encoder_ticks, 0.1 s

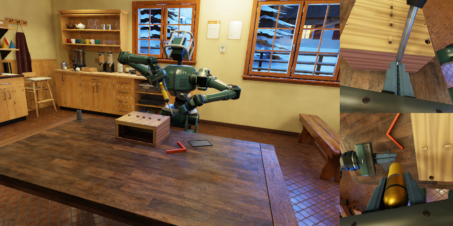R joints 120 30 -102 104 -59 61 71, 423 6 1123, 8 45 -89, 1 -89 -45, 31. L joints 76 52 -86 98 -50 58 -72, 442 99 962, -14 -78 -60, -98 18 0, 2. Torso joints 398. Base. Camera 1799 502 1369, -92 -29 -27, -32 95 5
3417,2384,893,3232,1371,2746,2855,31,2909,2642,1068,3161,1478,2711,1227,2,398,0,0,2048

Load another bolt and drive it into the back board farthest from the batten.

3396,2388,918,3230,1354,2764,2717,0,2909,2642,1069,3162,1480,2711,1227,0,398,0,0,2048
